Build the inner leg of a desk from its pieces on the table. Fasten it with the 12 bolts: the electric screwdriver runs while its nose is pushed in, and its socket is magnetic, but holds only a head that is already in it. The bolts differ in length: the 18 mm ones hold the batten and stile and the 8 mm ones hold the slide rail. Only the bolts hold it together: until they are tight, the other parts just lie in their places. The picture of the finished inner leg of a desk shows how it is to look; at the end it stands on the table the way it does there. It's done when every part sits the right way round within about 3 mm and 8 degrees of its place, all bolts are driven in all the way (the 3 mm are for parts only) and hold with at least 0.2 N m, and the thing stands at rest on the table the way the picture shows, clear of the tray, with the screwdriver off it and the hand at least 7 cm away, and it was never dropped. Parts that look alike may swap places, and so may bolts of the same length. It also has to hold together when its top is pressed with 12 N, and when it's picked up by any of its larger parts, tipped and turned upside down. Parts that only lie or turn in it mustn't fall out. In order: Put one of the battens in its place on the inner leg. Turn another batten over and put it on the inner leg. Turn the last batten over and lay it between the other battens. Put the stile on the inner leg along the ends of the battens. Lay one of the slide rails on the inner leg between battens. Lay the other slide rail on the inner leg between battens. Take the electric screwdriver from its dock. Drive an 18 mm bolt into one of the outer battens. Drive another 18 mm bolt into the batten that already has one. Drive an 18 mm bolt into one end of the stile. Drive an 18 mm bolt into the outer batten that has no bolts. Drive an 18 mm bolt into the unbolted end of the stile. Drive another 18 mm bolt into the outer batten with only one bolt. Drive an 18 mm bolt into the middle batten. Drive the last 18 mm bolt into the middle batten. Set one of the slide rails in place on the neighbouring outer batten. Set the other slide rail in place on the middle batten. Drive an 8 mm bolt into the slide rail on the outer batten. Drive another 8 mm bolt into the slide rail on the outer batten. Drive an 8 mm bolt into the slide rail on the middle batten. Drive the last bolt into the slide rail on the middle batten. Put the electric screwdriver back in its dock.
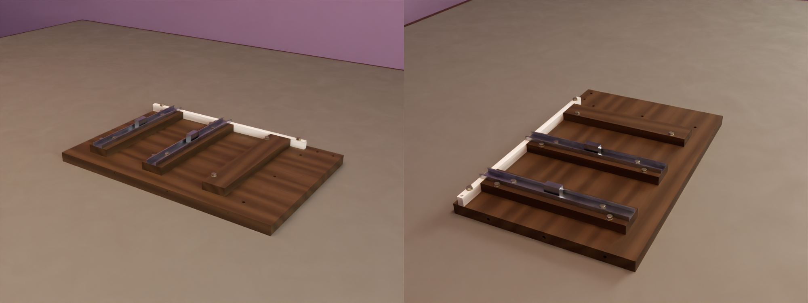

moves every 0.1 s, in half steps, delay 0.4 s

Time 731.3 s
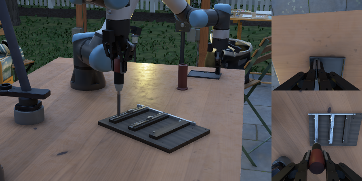C517 R491587591501600502572500431031 L600632741499600500470500405001

hold
hold
hold
R500500500
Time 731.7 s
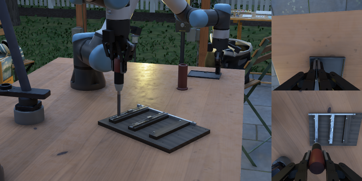C517 R491587591501600502572500431031 L600632741499600500470500405001

hold
R500502500
R500502500
R500502500
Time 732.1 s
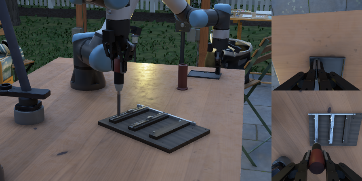C517 R491587591501600502572500431031 L600632741499600500470500405001

hold
hold
hold
hold
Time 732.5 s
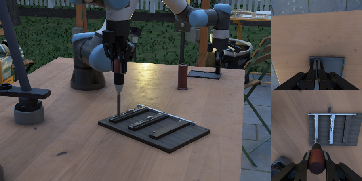C517 R491588591501600502572500431031 L600632741499600500470500405001

hold
hold
hold
hold
